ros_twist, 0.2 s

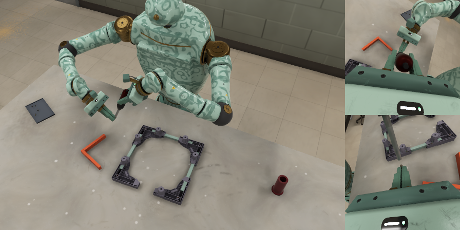R 502 -103 95, 0 80 -60, 100 -1 -2, 2. L 505 -25 259, 11 -74 -66, -97 -24 10, 32. Base. Camera 1201 548 1134, -60 -30 -74, -44 90 0

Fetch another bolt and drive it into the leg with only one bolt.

right_twist: {linear: {x: 0.000, y: 0.011, z: 0.000}, angular: {x: 0.01, y: -0.04, z: 0.02}}
right_gripper: {position: 0.000}
left_twist: {linear: {x: -0.004, y: -0.014, z: -0.025}, angular: {x: 0.00, y: 0.00, z: 0.00}}
left_gripper: {position: 0.022}
cmd_vel: {linear: {x: 0.000, y: 0.000}, angular: {z: 0.00}}
